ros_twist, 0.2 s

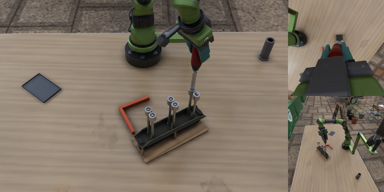R 378 176 364, -20 28 -94, 81 58 0, 38. Camera 1025 34 956, -63 -2 -78, -1 100 -2

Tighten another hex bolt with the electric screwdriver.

twist: {linear: {x: 0.000, y: 0.000, z: 0.000}, angular: {x: 0.00, y: 0.00, z: 0.00}}
gripper: {position: 0.029}
